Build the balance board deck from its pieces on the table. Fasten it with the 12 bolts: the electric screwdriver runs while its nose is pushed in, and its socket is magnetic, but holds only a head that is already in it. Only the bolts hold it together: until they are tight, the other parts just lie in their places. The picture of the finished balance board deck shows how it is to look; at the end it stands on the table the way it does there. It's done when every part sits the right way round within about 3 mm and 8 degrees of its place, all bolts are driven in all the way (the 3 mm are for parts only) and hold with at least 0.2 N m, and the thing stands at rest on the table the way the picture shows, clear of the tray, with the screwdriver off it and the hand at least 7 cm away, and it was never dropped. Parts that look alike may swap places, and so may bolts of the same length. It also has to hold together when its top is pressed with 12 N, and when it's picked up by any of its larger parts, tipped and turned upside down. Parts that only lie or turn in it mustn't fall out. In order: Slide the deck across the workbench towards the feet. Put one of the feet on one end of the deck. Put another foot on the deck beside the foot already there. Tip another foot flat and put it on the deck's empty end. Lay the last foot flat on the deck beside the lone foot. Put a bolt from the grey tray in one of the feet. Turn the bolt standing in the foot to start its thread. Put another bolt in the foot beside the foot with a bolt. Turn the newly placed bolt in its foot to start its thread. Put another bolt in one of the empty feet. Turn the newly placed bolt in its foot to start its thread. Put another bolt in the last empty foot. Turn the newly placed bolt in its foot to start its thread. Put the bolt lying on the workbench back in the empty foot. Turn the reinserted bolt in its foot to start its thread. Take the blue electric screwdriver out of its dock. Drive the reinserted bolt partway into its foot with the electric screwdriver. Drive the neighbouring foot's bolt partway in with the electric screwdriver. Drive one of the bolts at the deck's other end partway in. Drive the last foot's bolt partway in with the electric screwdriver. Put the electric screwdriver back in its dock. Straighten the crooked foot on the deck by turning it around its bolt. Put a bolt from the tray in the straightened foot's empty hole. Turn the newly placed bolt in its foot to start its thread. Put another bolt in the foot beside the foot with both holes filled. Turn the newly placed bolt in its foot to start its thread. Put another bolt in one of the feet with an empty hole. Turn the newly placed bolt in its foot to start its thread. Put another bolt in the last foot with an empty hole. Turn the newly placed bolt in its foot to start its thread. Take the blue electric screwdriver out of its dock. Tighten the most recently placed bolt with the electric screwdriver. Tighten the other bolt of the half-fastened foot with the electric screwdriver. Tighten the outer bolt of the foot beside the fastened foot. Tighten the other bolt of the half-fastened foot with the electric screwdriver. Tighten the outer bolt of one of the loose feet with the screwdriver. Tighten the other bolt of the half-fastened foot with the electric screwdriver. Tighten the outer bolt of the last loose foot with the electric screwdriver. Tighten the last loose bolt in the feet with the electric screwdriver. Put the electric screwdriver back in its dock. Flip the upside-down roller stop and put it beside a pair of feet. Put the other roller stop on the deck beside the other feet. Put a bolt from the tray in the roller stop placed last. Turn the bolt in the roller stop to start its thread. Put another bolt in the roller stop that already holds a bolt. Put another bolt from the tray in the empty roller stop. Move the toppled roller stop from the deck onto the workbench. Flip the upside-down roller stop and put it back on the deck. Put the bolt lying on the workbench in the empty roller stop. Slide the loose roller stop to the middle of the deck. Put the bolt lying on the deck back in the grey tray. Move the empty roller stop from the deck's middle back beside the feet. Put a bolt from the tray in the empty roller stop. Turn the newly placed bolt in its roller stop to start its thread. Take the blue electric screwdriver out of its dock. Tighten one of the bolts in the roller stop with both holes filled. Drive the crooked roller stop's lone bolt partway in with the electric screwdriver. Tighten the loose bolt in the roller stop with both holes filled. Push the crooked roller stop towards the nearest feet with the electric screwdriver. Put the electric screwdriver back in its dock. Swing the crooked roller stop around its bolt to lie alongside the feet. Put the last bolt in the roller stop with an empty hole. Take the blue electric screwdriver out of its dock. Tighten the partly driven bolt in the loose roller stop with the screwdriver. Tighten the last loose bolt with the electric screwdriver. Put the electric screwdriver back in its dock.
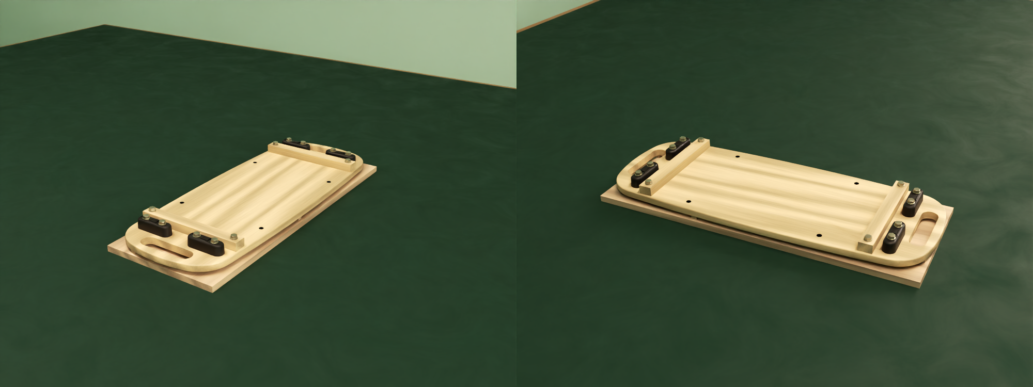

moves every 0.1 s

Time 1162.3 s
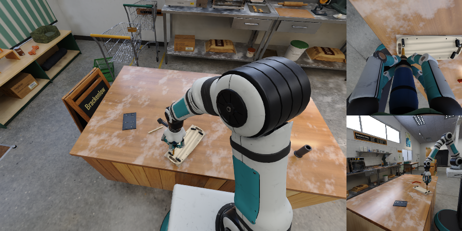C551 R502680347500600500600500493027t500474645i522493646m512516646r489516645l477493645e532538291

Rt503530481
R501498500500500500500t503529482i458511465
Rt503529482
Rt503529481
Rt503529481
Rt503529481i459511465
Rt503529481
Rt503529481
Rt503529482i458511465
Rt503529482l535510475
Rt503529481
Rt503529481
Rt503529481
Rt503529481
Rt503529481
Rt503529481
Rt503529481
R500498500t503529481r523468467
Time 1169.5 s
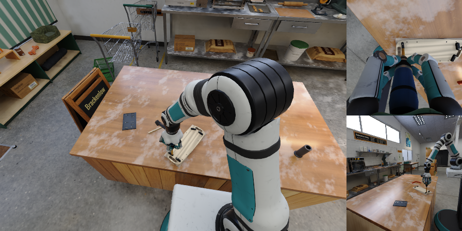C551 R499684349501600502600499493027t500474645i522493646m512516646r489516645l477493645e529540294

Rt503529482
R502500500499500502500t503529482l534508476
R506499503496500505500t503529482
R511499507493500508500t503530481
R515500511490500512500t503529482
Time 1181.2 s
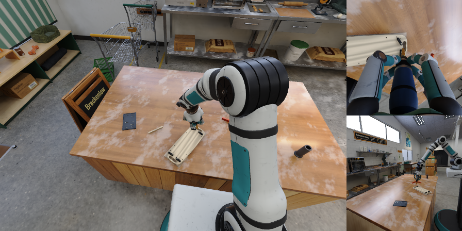C551 R535680386523595520597479491027t500474645i522493646m512515646r489516645l477493645e538546307

R531495503488500515500t503528482
R527496503489500514500t503529482
R521499501492500511500t503529482
R514500500495499507500t503529482
Rt503529482
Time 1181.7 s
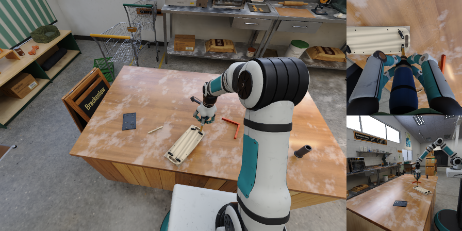C551 R547680387501600503600499493027t500474645i522493646m512515646r489516645l477493645e549548311

R502498499499500501500t503529482
Rt503529482
Rt503529482
Rt503529482
Rt503529482
Rt503529482
Rt503529482
Rt503529482
Rt503529482
Rt503529482
Rt503529482r523469468
Rt503529482
Rt503529482
Rt503529482
Rt503529482
Rt503529482
Rt503529482
R500499500t503529482
R498500501t503529482l533508478
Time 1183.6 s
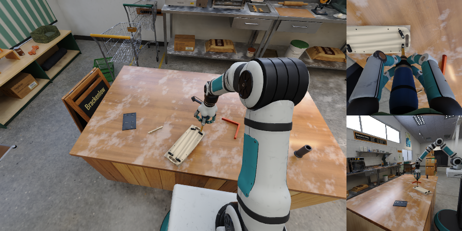C551 R547680387501600502600500493027t500474645i522493646m512515646r489516645l477493645e549548311

R497500501t503529482
R497499501t503529482
R498499501501500499500t503529482
R499500501t503529482
R499501500500500500500t503529482
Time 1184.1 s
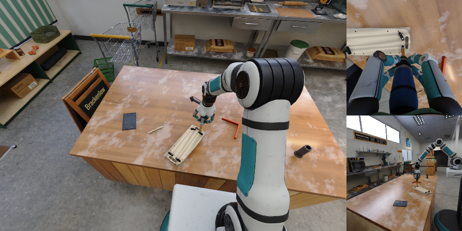C551 R546682388502600503600498493027t500474645i522493646m512515646r489516645l477493645e548549312

R500502499t503529482
R501501499t503529482
R501501499t503529482
R501501499t503529482
R501502498t503529482
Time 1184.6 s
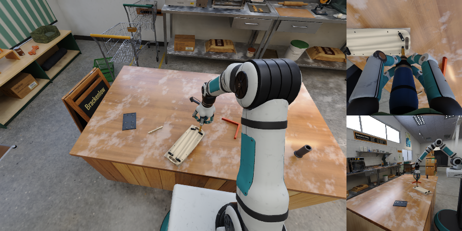C551 R545683389501600502600499493027t500474645i522493646m512515646r489516645l477493645e548550313

R501503499t503529482
R501504499t503529482
R501504498t503528483
R501503498t503528483
Rt503529482
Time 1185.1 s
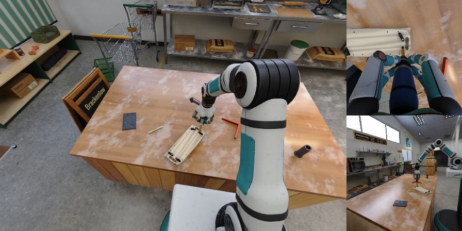C551 R545684389501600502600499493027t500474645i522493646m512515646r489516645l477493645e548550314

Rt503529482
R501502498t503529482
Rt503528483
Rt503528483
R501502498t503529482
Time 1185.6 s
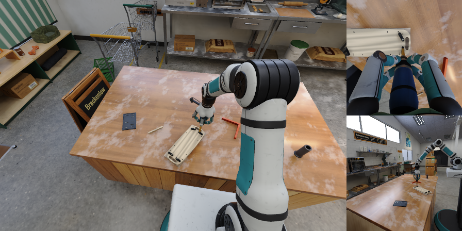C551 R545684389501600502600499493027t500474645i522493646m512515646r489516645l477493645e548551314

R501503498t503529482
Rt503529482
R502502498t503528483
Rt503528483
R501502499t503528483
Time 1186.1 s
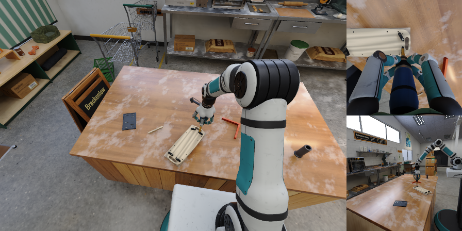C551 R546684389501600502600499493027t500474645i522493646m512515646r489516645l477493645e548551314

R500503499t503528483
Rt503529483
R500502498t503529482
R500502498t503529482
R500503497t503529482
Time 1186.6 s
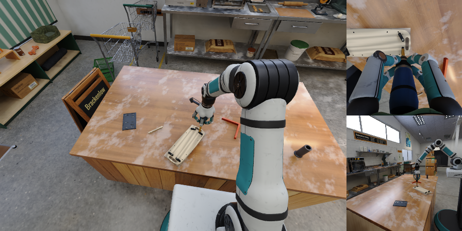C551 R545685389501600502600499493027t500474645i522493646m512515646r489516645l477493645e548551315

Rt503529482m480469474
Rt503529482
R501502498t503529482
Rt503529482
Rt503529482
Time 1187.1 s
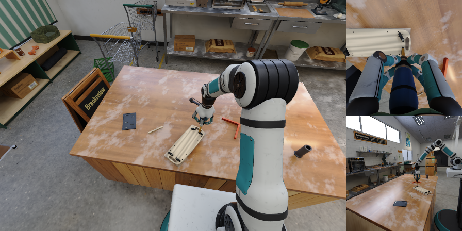C551 R545685389502600502600499493027t500474645i522493646m512515646r489516645l477493645e548551314

Rt503529483
Rt503529482
Rt503529482
R501501498t503529482
R501499498t503529482
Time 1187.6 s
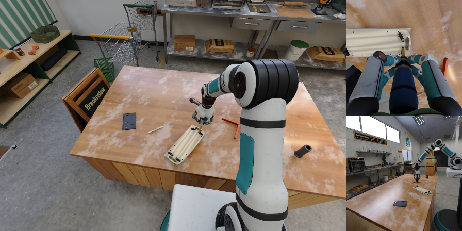C551 R545685389501600502600499493027t500474645i522493646m512515646r489516645l477493645e548551314

R501498498t503529482
Rt503529482
Rt503529482
Rt503529482
Rt503529482
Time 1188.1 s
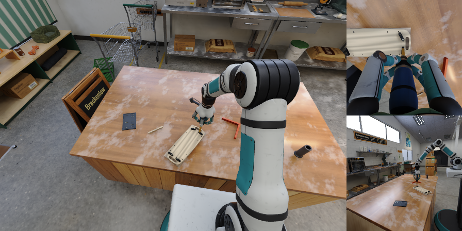C551 R545684388501600503600499493027t500474645i522493646m512515646r489516645l477493645e548550314

Rt503529482
R501499499t503529482
Rt503529482
Rt503529482
Rt503529482
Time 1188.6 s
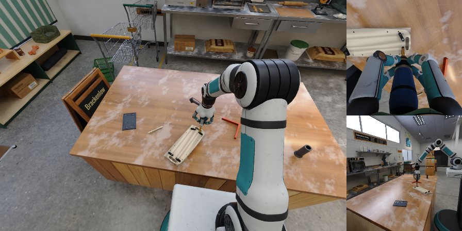C551 R545684388501600503600499493027t500474645i522493646m512515646r489516645l477493645e548550314

Rt503529482
Rt503529482
Rt503529482
Rt503529482m480469473
Rt503529482
Rt503529482
Rt503529482
Rt503529482
R497499497502500497500t503529482
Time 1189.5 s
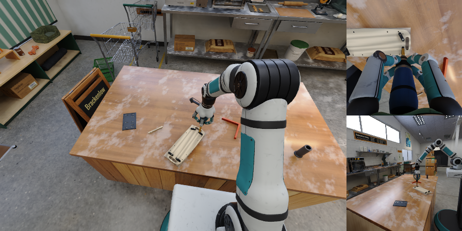C551 R545684388502600503600498493027t500474645i522493646m512515646r489516645l477493645e548550314

R491499493505500492500t503529482
R486500489507500487500t503529482
R483501487509500484500t503529482
R482502487510500483500t503529482
R481504486510500483500t503529482
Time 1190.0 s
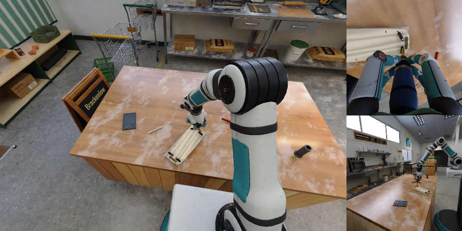C551 R538685384527595518596474491027t500474645i522493646m512515646r489516645l477493645e538547309

R484503488509500485500t503529482
R488499491507500489500t503529481
R494491495504500494500t503529481
R498484498t503529482
R500485499500500499500t503529482
